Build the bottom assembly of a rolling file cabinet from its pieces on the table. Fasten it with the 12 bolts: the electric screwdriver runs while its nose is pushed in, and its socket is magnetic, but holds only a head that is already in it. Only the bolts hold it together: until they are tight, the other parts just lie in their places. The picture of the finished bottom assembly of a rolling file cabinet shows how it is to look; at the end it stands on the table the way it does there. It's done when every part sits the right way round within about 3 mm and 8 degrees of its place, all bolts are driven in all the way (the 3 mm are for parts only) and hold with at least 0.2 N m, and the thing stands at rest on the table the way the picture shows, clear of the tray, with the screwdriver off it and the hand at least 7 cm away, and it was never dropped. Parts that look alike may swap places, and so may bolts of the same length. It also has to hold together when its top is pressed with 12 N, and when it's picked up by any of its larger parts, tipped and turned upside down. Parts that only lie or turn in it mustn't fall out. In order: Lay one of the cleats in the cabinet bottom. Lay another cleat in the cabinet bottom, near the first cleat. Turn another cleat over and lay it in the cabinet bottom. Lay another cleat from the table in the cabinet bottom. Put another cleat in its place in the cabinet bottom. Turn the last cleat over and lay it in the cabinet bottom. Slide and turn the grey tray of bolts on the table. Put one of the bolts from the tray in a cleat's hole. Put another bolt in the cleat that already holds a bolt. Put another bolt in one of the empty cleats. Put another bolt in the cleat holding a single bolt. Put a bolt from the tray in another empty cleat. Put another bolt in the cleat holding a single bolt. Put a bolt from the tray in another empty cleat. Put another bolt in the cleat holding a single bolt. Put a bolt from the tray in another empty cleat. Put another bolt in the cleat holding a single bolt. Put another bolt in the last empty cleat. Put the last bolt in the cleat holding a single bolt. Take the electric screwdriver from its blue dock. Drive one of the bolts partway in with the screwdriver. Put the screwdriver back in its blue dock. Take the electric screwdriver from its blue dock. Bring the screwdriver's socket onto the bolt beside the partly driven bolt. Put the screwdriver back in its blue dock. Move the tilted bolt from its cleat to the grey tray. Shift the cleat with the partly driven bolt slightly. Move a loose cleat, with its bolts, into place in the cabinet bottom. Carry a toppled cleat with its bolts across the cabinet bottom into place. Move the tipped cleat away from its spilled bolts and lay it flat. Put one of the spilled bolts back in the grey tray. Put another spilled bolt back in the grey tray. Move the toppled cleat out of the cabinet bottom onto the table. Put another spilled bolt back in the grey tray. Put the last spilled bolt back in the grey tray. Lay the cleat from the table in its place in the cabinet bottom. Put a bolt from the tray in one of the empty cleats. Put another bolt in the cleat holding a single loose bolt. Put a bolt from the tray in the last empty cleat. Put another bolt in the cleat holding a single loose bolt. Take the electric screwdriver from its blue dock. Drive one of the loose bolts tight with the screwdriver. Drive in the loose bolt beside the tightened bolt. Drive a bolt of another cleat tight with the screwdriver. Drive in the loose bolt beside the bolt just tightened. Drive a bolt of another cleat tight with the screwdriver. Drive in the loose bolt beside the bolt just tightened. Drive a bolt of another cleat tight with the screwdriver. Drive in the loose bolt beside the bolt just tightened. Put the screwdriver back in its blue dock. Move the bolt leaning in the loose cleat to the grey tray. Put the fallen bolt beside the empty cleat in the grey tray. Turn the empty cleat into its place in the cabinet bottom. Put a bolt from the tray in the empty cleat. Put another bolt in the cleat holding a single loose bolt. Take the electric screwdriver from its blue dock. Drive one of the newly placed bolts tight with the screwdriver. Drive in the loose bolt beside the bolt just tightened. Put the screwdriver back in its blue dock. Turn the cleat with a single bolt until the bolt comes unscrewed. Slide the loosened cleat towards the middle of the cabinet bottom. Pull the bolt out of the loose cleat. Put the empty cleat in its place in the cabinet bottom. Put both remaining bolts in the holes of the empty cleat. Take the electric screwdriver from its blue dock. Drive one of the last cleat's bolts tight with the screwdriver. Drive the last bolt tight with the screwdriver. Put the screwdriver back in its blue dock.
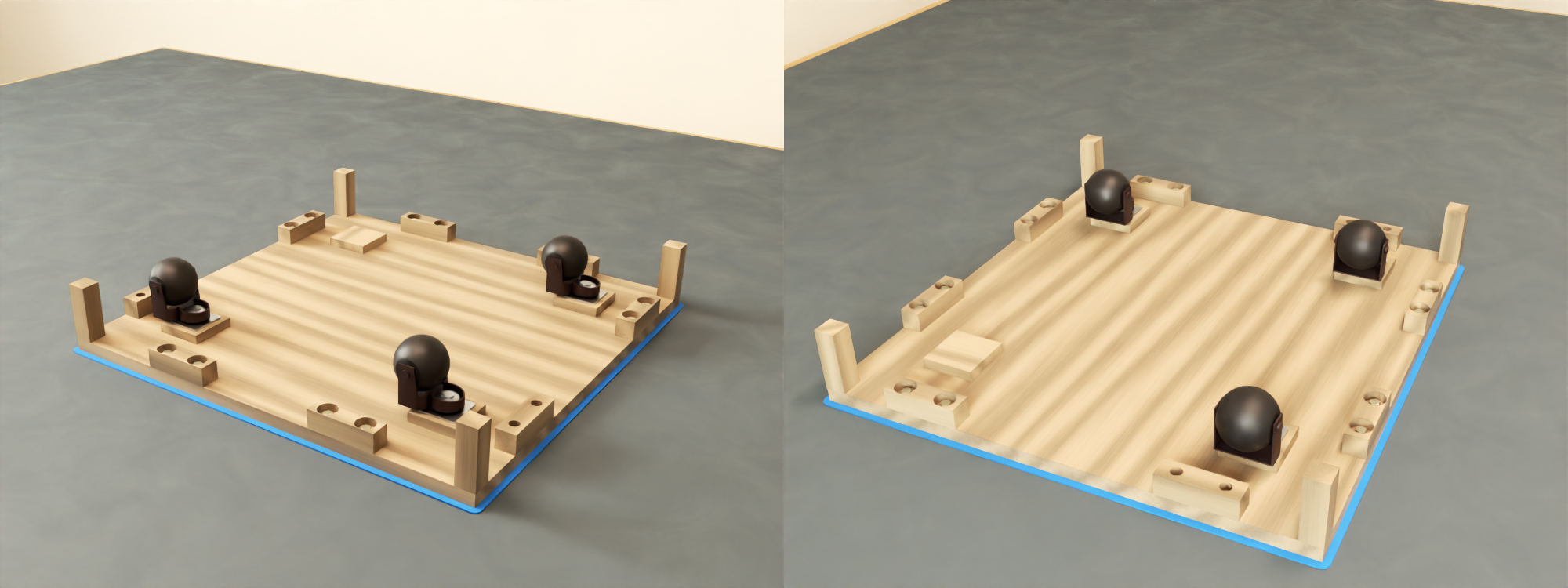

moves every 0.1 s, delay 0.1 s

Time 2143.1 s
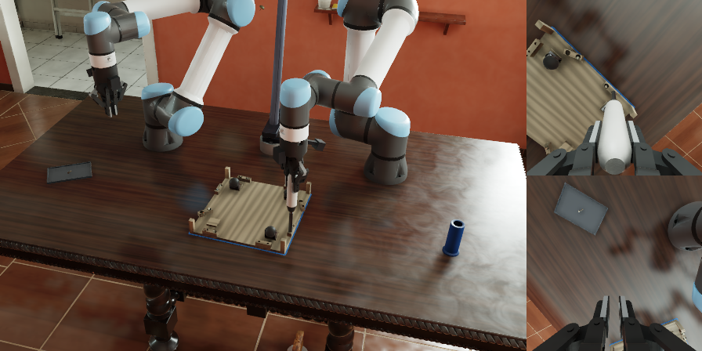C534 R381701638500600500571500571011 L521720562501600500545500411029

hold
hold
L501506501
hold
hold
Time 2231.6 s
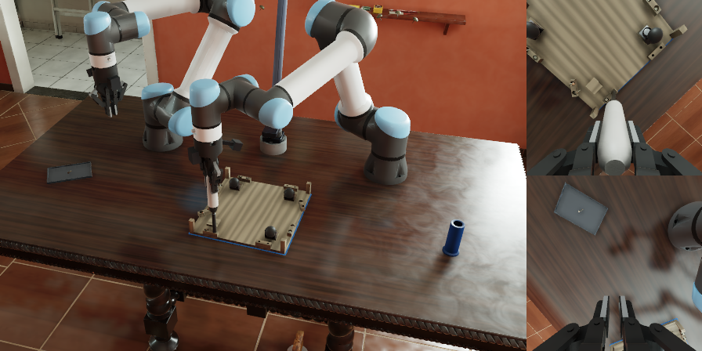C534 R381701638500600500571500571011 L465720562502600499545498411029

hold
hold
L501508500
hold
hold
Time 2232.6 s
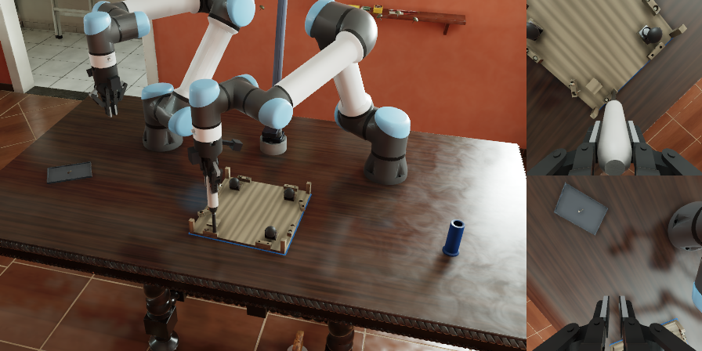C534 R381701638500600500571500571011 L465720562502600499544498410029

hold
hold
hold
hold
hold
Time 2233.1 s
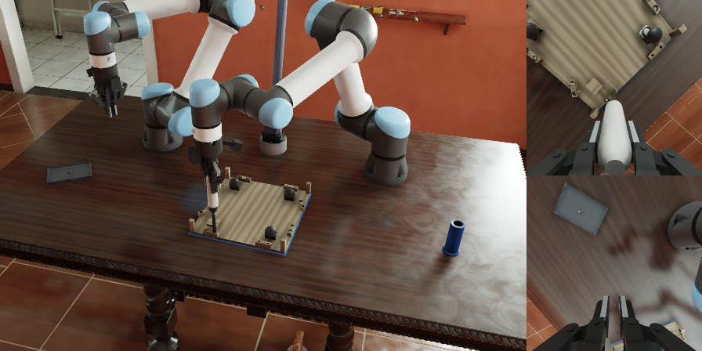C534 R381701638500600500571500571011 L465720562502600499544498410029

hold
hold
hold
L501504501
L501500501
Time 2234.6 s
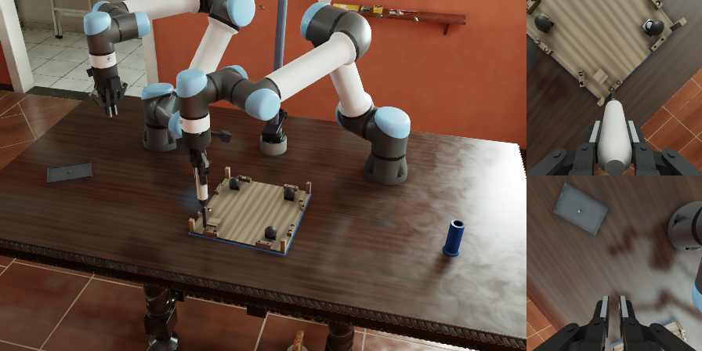C534 R381701638500600500571500571011 L457714563502600499544498410029

hold
hold
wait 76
L501500500
L503502501
L505503503
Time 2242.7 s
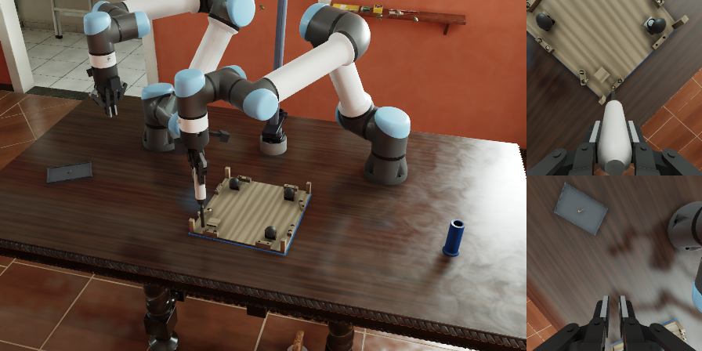C534 R381701638500600500571500571011 L457714563502600499544498410029

L506504504
L505504503
L502504500
L500503500
L500503500
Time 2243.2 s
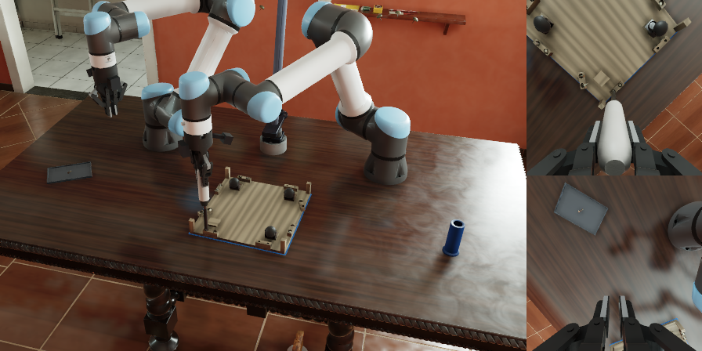C534 R381701638500600500571500571011 L459717564502600499544498410029

hold
L500501500
L500501500
L500502499
hold
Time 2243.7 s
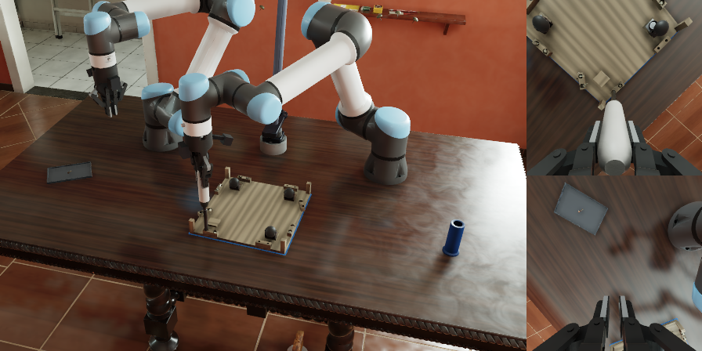C534 R381701638500600500571500571011 L459717564502600499544498410029

hold
L500503500
hold
hold
hold
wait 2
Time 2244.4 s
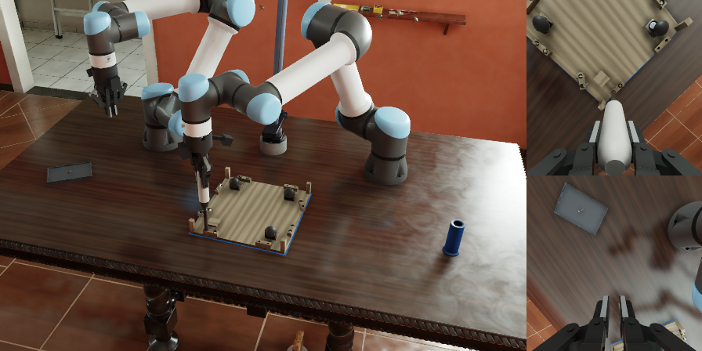C534 R381701638500600500571500571011 L459717564502600500544499410029

hold
hold
hold
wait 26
L500502499
hold
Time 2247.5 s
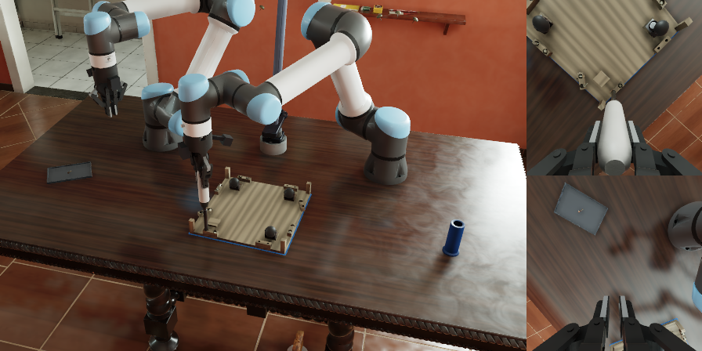C534 R381701638500600500571500571011 L458717564502600500544499410029

hold
L500502500
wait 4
L499502499
hold
hold
hold
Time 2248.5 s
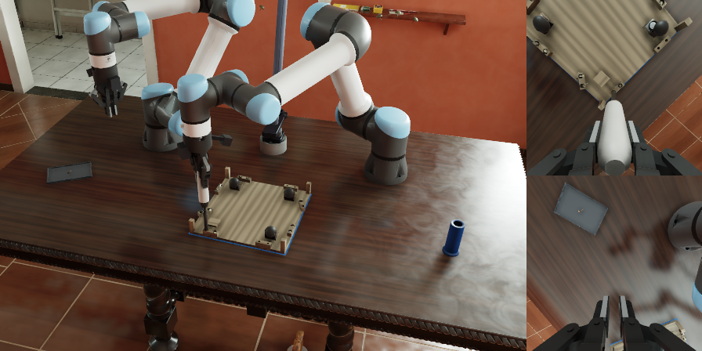C534 R381701638500600500571500571011 L458717564503600500544499410029

hold
hold
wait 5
L499502499
hold
hold
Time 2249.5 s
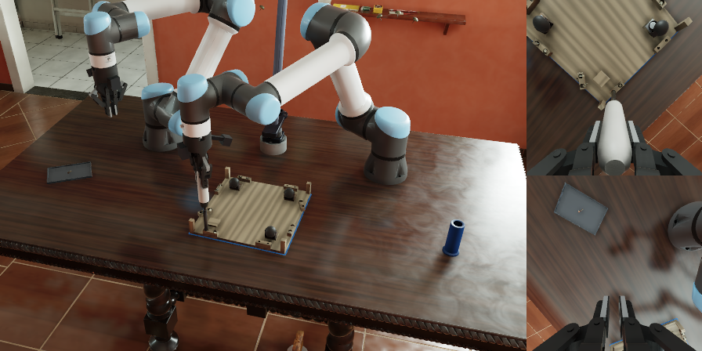C534 R381701638500600500571500571011 L458717564503600500544499410029

hold
hold
hold
hold
hold
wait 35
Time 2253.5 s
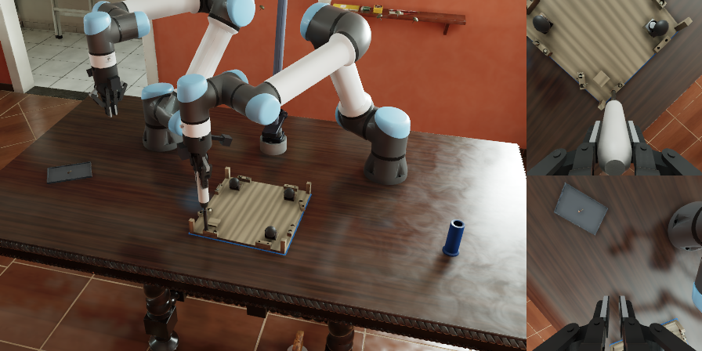C534 R381701638500600500571500571011 L458717564503600500544499410029

hold
hold
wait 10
L500503500
L500506500
L500508501
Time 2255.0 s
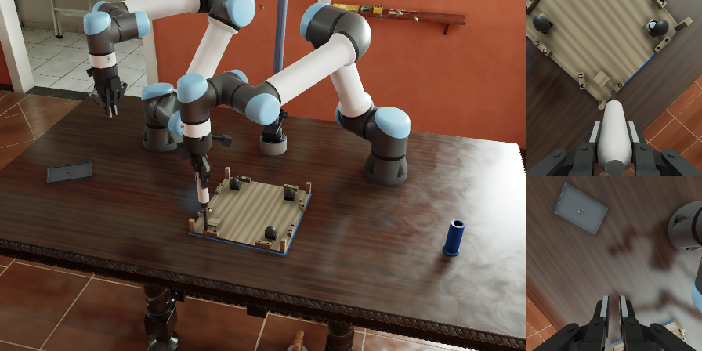C534 R381701638500600500571500571011 L458718564503600500544499410029

hold
hold
L501505500
L501506500
L501506500
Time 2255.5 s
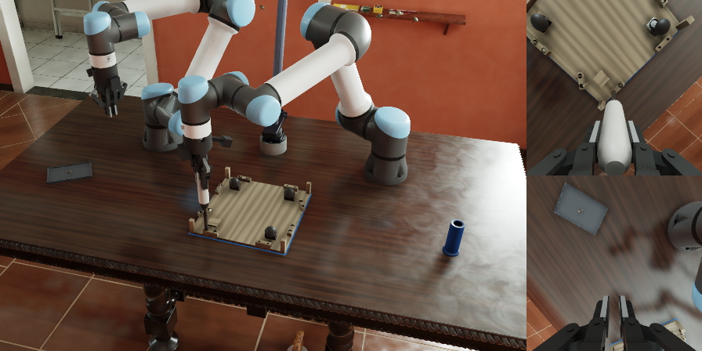C534 R381701638500600500571500571011 L458719564502600499545499410029

L500506500500500500500
L500507500
hold
hold
hold
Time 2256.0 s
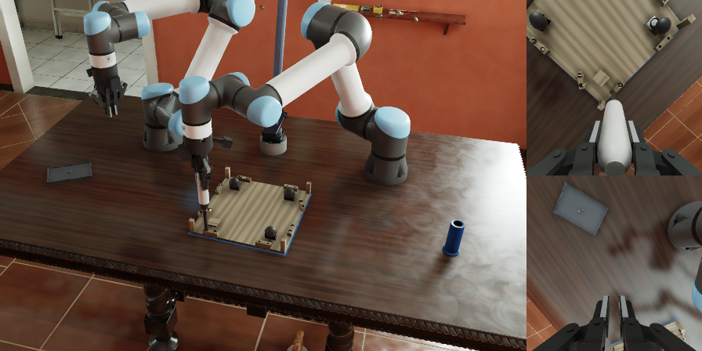C534 R381701638500600500571500571011 L458719564501600499544498410029

L501507501
hold
hold
L501507500
hold
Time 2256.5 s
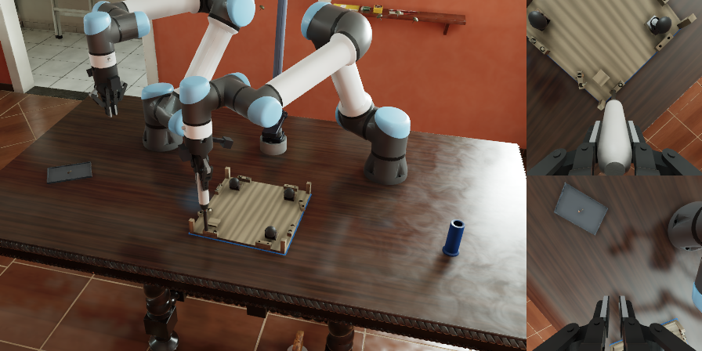C534 R381701638500600500571500571011 L458719564501600499544498410029

L501508500
hold
hold
hold
hold
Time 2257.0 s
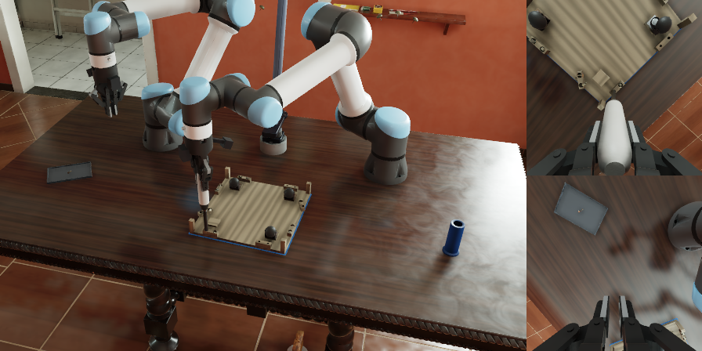C534 R381701638500600500571500571011 L458720564501600499544499410029

hold
hold
hold
hold
hold
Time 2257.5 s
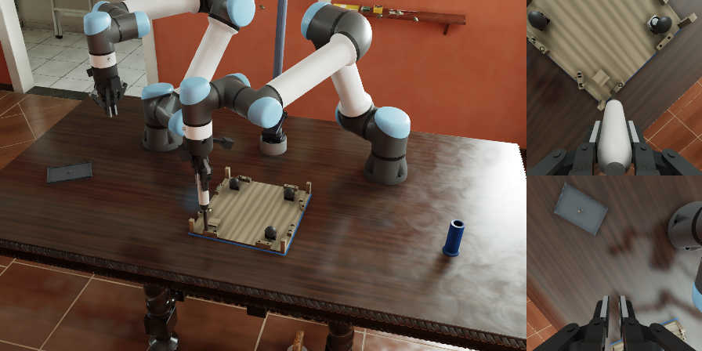C534 R381701638500600500571500571011 L458720564501600499544499410029

hold
L501508501
hold
hold
hold
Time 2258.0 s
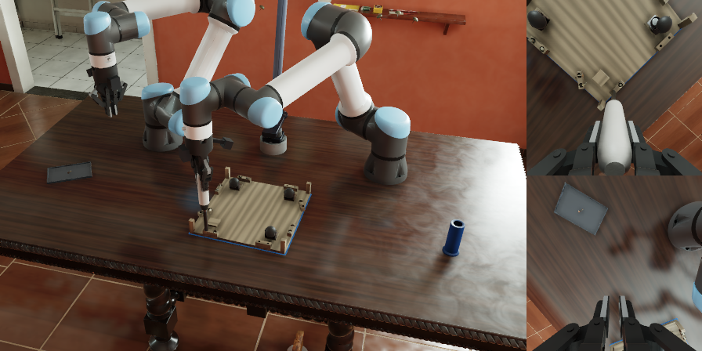C534 R381701638500600500571500571011 L458720564501600499544499410029

hold
hold
hold
hold
hold
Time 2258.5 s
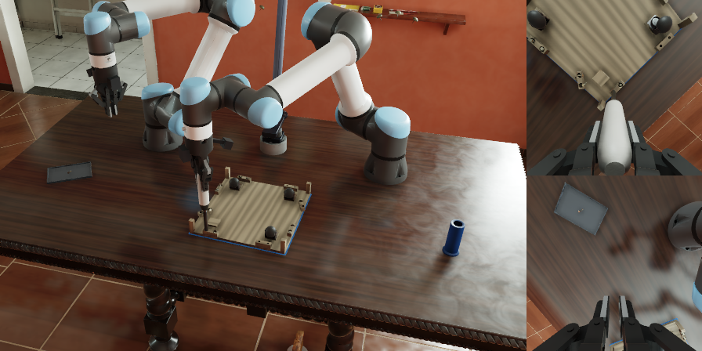C534 R381701638500600500571500571011 L458720564501600499544499410029

hold
hold
L500507500
hold
L501508501
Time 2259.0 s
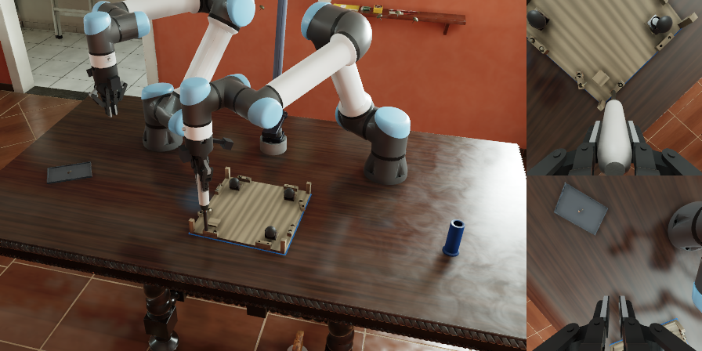C534 R381701638500600500571500571011 L458720564501600499544499410029

hold
L501507501
hold
hold
L501508500
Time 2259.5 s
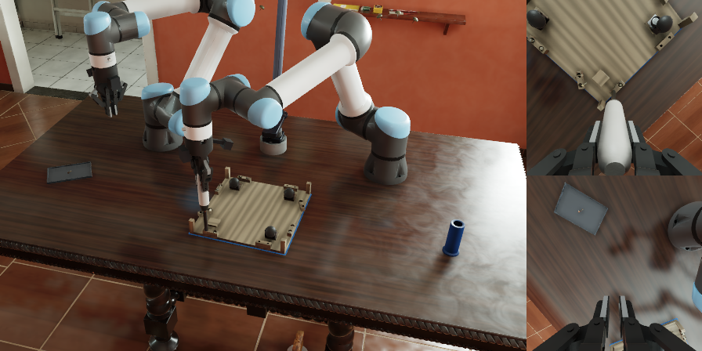C534 R381701638500600500571500571011 L458720564501600499544498410029

hold
hold
hold
hold
hold
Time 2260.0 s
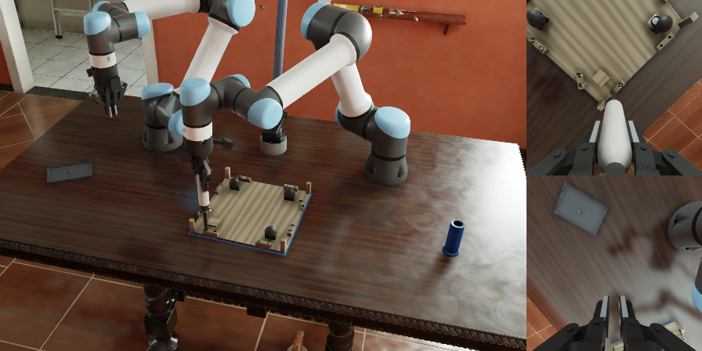C534 R381701638500600500571500571011 L458720564501600499545499410029

hold
hold
hold
hold
hold
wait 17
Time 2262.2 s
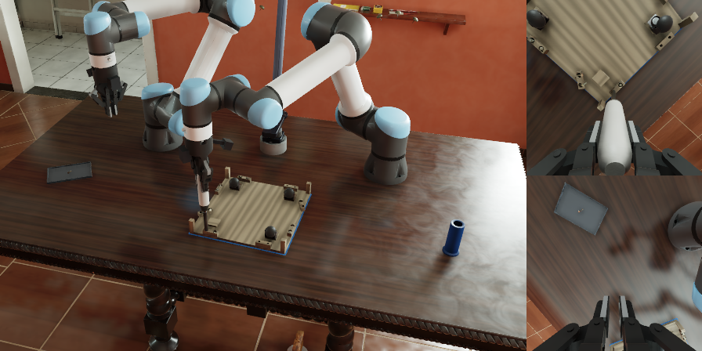C534 R381701638500600500571500571011 L458720564501600499544499410029

hold
hold
hold
hold
hold
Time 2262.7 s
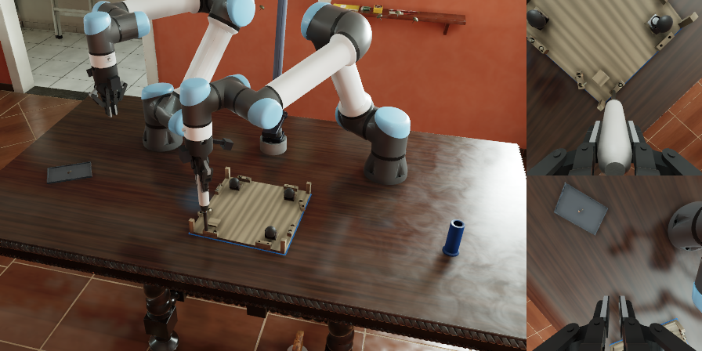C534 R381701638500600500571500571011 L458720564501600499544499410029

hold
hold
hold
hold
hold
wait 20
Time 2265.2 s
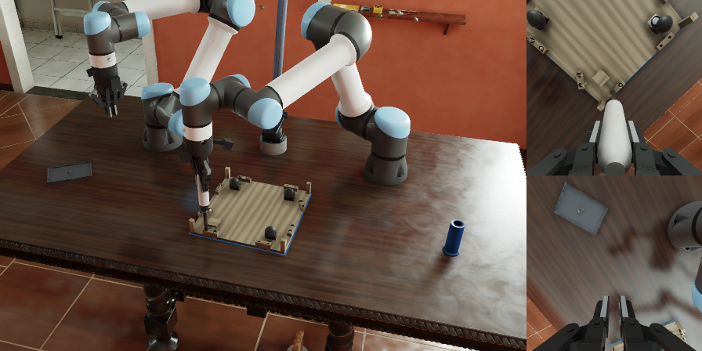C534 R381701638500600500571500571011 L458720564501600499544499410029

hold
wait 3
L501506501
L501504501
L500499501
L500491502
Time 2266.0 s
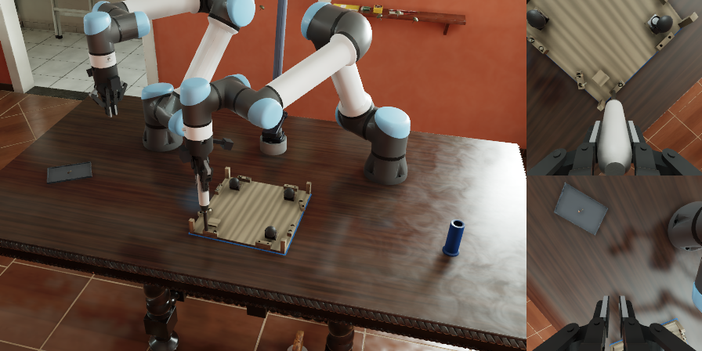C534 R381701638500600500571500571011 L458720564501600499544498410029

L499482505
L497471508
L494468512
L491472520
L488480527
